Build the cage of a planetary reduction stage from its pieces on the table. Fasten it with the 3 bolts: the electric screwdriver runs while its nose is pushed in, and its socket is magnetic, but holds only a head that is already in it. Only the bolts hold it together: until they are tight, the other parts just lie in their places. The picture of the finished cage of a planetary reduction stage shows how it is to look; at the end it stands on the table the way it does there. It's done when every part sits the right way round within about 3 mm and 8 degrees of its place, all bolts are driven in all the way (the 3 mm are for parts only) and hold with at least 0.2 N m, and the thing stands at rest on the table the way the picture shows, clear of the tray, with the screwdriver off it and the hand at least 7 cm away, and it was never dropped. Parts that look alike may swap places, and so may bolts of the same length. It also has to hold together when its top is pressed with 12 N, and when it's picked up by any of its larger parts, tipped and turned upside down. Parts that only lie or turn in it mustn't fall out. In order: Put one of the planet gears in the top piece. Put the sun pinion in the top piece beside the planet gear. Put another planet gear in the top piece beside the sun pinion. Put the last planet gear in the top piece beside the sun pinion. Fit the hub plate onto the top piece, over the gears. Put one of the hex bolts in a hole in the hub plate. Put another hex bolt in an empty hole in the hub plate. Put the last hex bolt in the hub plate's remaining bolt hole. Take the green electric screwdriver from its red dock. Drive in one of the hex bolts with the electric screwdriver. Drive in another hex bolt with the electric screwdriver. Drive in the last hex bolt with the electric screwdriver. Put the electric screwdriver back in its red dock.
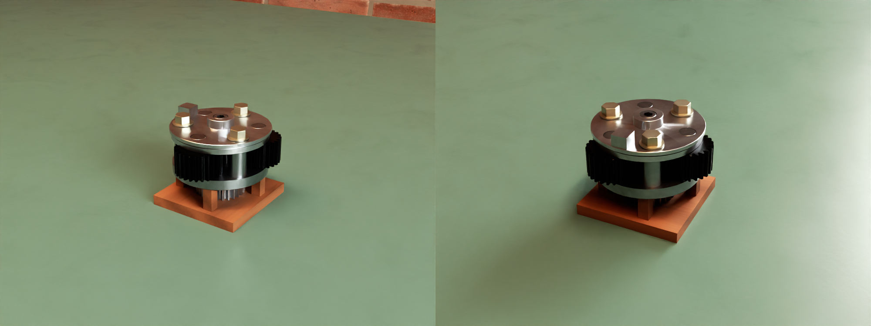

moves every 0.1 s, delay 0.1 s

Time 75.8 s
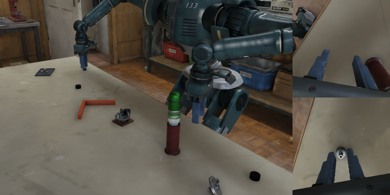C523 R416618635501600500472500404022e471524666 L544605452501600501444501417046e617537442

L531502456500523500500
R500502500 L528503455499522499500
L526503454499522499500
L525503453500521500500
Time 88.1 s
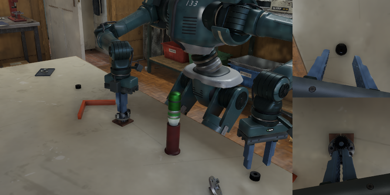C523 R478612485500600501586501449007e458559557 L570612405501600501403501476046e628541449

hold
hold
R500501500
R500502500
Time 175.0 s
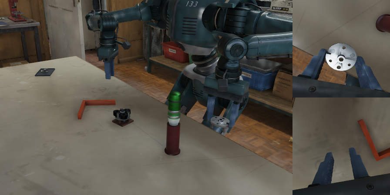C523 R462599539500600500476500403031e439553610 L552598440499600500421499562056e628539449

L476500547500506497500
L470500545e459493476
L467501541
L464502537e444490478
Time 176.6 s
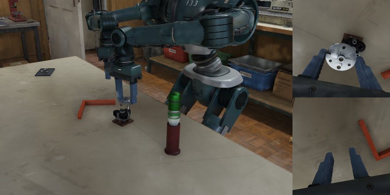C523 R462600539500600500476500403031e439553610 L479601481503600499427503568056e541534444

L486511501
L495508500
L499504499
hold
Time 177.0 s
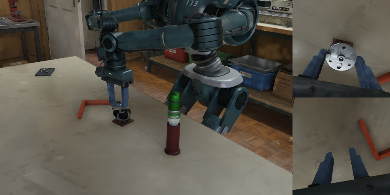C523 R462600539500600500476500403031e439553610 L475604481502600499427502568056e538536446

hold
L501500500
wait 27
L500500501e499496501
L501500502
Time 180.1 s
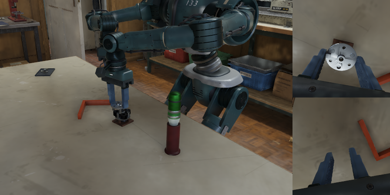C523 R462600539500600500476500403031e439553610 L475605481503600499427502568056e538536446

L503500505
L505501507500499499500
R500500500 L505503507
L504504507
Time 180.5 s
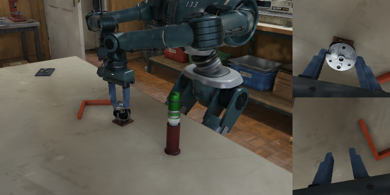C523 R462599539500600500476500403031e439553610 L477605483503600499427503568056e538535446

L503504505
L502503502
hold
hold
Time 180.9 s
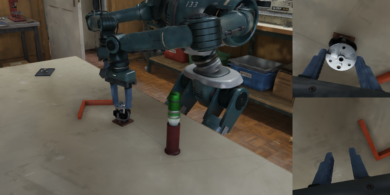C523 R462599539500600500476500403031e439553610 L478607485503600499427503568056e538536446

L500500500
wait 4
L499501501
hold
L501501500
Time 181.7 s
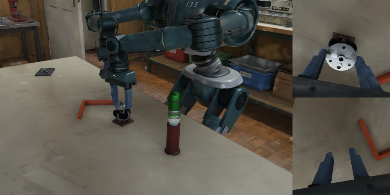C523 R462600539500600500476500403031e439553610 L478607485504600499427503568056e538536446

hold
L500500500
hold
L500501500
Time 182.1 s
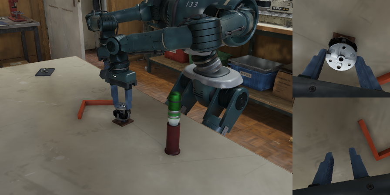C523 R462600539500600500476500403031e439553610 L478607485503600499427503568056e538536446

hold
hold
hold
L500500501
hold
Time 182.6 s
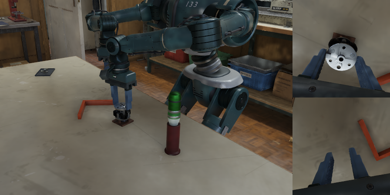C523 R462600539500600500476500403031e439553610 L478608485503600499427503568056e538537446

L500501500
hold
L500502500
hold
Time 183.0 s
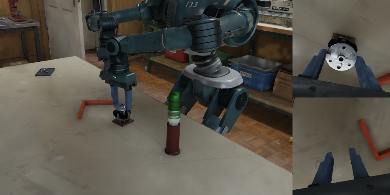C523 R462600539500600500476500403031e439553610 L478608485504600499427503568056e538537446

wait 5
L500500500
L501501499
hold
L501501500
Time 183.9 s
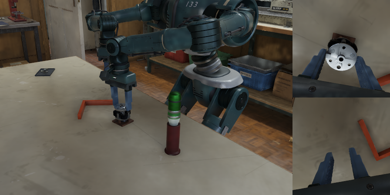C523 R462600539500600500476500403031e439553610 L478609485503600499427503568056e538537446

L500501500
L500502500
hold
L500501500
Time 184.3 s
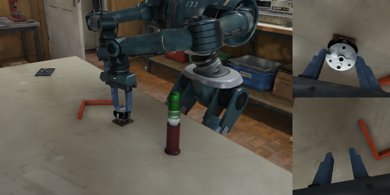C523 R462600539500600500476500403031e439553610 L478609485504600499427503568056e538538446

L500501500
L500501500
L500501500
hold
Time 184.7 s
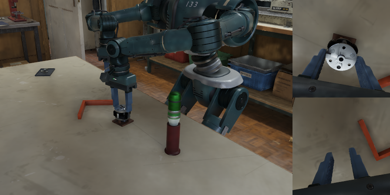C523 R462600539500600500476500403031e439553610 L478610485503600499427503568056e538538446

L500501500
hold
L500501500
hold
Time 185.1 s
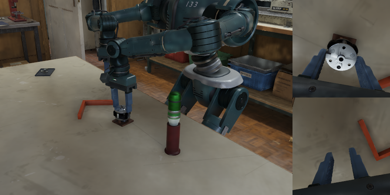C523 R462600539500600500476500403031e439553610 L478610485503600499427503568056e538538446

L500501500
L500501500
hold
L500501500
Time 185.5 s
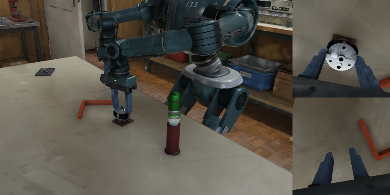C523 R462600539500600500476500403031e439553610 L478611485504600499427503568056e538538446

L500501500
L500501500
L500501500
L500502500
hold
L500501500
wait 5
L500500500
hold
hold
hold
hold
Le506531499
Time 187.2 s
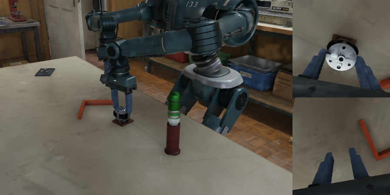C523 R462600539500600500476500403031e439553610 L478611485503600499427503568056e538539446

hold
L501502499
L500503500
L500504500
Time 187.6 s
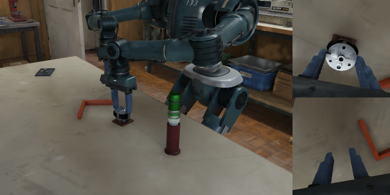C523 R462599539500600500476500403031e439553610 L478611485503600499427503568056e539546446

L500505500
hold
hold
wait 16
L500505500500500500515
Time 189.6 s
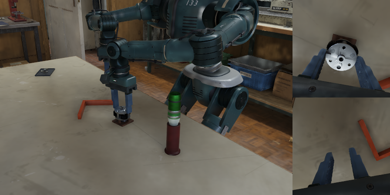C523 R462599539500600500476500403031e439553610 L478611485503600499427503568056e539546446

L500505500500500500508
hold
hold
hold
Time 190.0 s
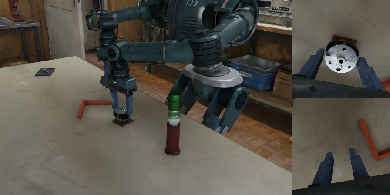C523 R462599539500600500476500403031e439553610 L478612485503600499427503568064e539547446

L500497500
L500494500
L500490500499498500500
L500488500499494501500
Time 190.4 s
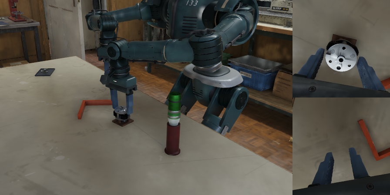C523 R462599539500600500476500403031e439553610 L478611485503600499426503568064e539546446

L500489501500487501500
L500492501500479501493
L500496500500472501500
L500499499500468501500
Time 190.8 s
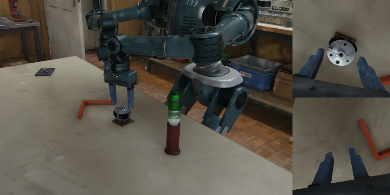C523 R462599539500600500476500403031e439553610 L478607485502600499413503549060e540545445

L500501499500466501493
L500502500501467501500
L500503500501471501493
L500504500500478500500
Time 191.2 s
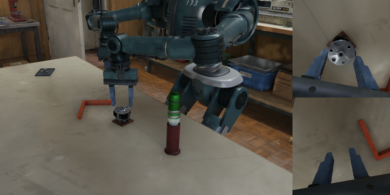C523 R462599539500600500476500403031e439553610 L478607485501600500400501502046e541546445

L500504500500487500493
L500505500500493500500
L500504500500498500493
L499503500500500500500
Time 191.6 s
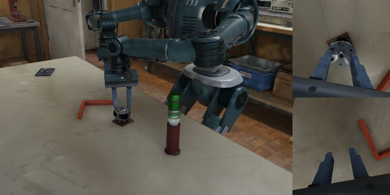C523 R462599539500600500476500403031e439553610 L478608485501600500401501485036e541547445

L500501500500500500495
hold
L500500500
hold
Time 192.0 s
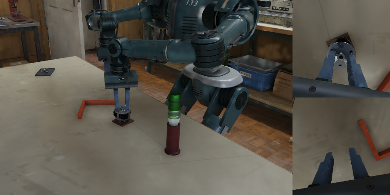C523 R462599539500600500476500403031e439553610 L478609485501600500401501484024e541547445

hold
L500501500
L500504500
L500506500
L500507500
L500508500
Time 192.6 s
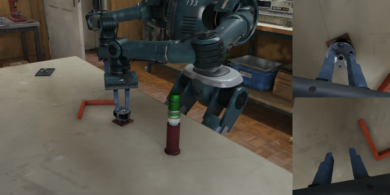C523 R462599539500600500476500403031e439553610 L478610485501600500401501485024e541548445

L500510500
hold
L500507500
L500509500
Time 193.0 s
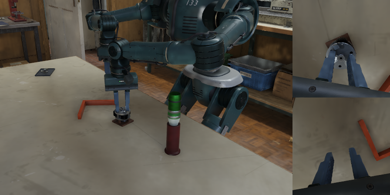C523 R462599539500600500476500403031e439553610 L478611485501600500401501485024e541549445

hold
L500510500
hold
hold
hold
L500511500
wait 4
Le502514501
hold
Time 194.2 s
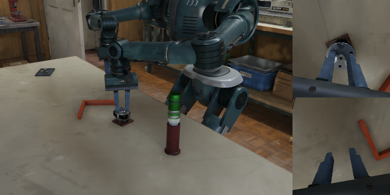C523 R462599539500600500476500403031e439553610 L478611485501600499401500484024e541549445

hold
hold
hold
hold
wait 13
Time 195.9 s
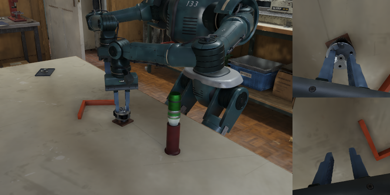C523 R462599539500600500476500403031e439553610 L478611485500600499401500485024e541551445

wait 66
L500510500
L500508500
L500506500
L500501500
L500495500
L500487500
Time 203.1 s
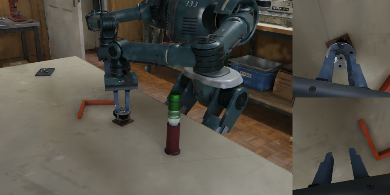C523 R462600539500600500476500403031e439553610 L478611485501600500401501485024e541551445

L500480500
L500479500
L500480500
L500485500
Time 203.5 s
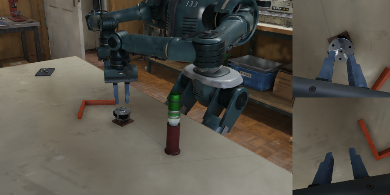C523 R462599539500600500476500403031e439553610 L478602485501600500401501485024e541547445

L500490500
hold
L500499500
hold
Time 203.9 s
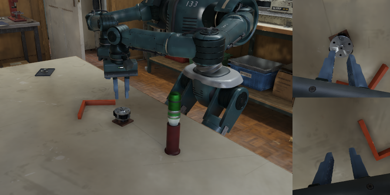C523 R462599539500600500476500403031e439553610 L478599485501600500401501485024e541545445

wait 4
B500498500
B500493500
B500485500
B499478500
B499473500
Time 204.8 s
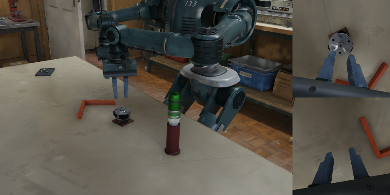C523 R460599541500600501476501403031e437553612 L476599487501600500401501485024e539545447

B499469500
B500467500
B500466500
B499468500
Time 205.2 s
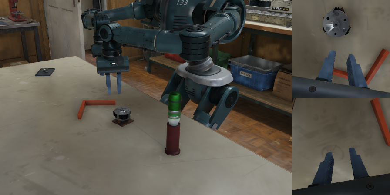C523 R452599554500600500476500403031e428553626 L468599499501600500401501485024e530545461

B499472500
B499476500
L500500500 B500482500
B500488500
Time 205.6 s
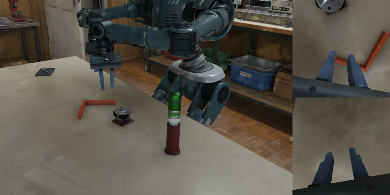C523 R446599562500600500476500403031e423553633 L462599508501600500401501485024e525545468

hold
hold
hold
hold
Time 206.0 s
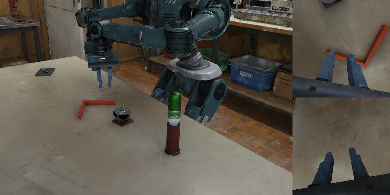C523 R445599565500600500476500403031e422553636 L461599511501600500401501485024e523545471

hold
hold
hold
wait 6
R499500501500500500540 L501500499
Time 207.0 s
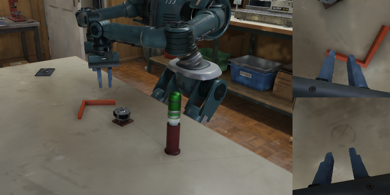C523 R445599565500600500476500403031e422553636 L461599511501600500401501485024e523545471

R494500504500501500540 L506500497
R487500509500502500540 L512500493
R477501518500503500540 L522500488
R467502525500504500540 L531500483
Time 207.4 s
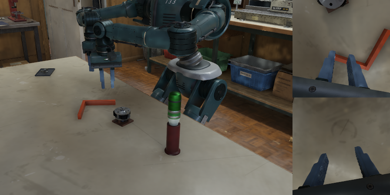C523 R441600568500600500475500403057e422553639 L464599509501600500401501485024e526545469

R460502531500505500539 L539500479
R457502533500506500500 L542500477
R456502534500506500500 L544500475
R456502533500505500500 L544500475
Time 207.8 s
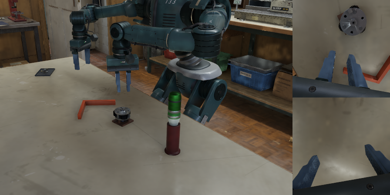C523 R422601583501600500466500406097e426550658 L483599498501600500401501485024e548545461

R456502533500505501500 L544500475
R456502534500506501500 L544500475
R456501534500506500500 L544500476
R456500533501506500500 L545500476
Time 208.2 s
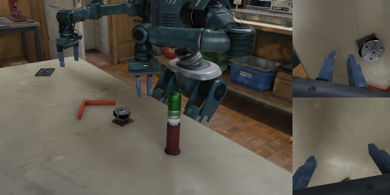C523 R403601598501600500458500409100e430547668 L502599487501600500401501485024e571543459

R456501533501506501500 L545500475
R456501534500506501500 L544500475
R456502534500506500500 L545499475
R456502533500506500500 L544499475
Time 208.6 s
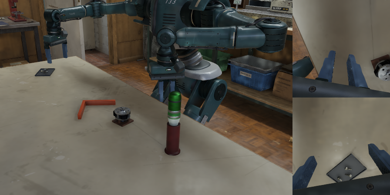C523 R384602613501600500450501413100e432547670 L521599476501600501401501485024e595540466

R460501529500505501500 L539499478
R466501525500504501500 L533500482
R477501517501503501500 L522500488
R486501509 L512500493
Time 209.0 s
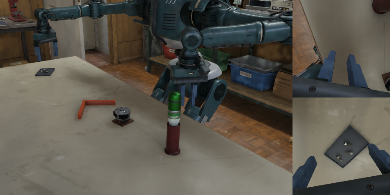C523 R371602623501600500445500416100e431547669 L534599469500600501401501484024e607537472

R493501503 L505500497
hold
R500500500
hold
hold
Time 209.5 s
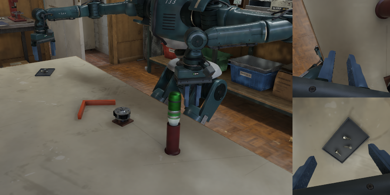C523 R369602625500600501445501417100e430547667 L536599468501600501401501484024e610536474

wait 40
R500500500500499500495
R500502499500496500500
R500504498500491500495e499497499
R501507497500483500500
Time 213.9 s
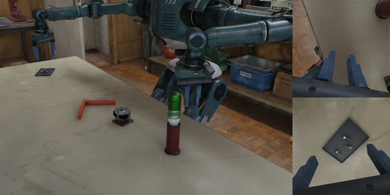C523 R369603624500600501448501414092e430546667 L536599468501600501401501484024e610536474

R501508497500477500495
R501512496500472500500
R500513495500469500495
R500514496500469500500
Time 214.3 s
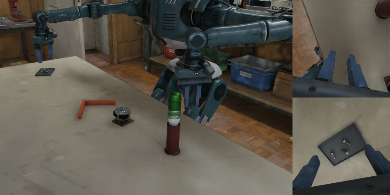C523 R369607623500600501482501402083e429548666 L536599468501600501401501484024e610536474

R501513497500472500495
R501513497500478500500
R500511497500485500495
R500509498500491500500
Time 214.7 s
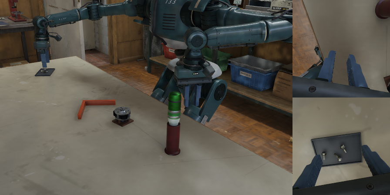C523 R369613621500600501519501402073e429549665 L536599468501600501401501484024e610536474

R500506500500497500495
hold
R500501500500500500495
hold
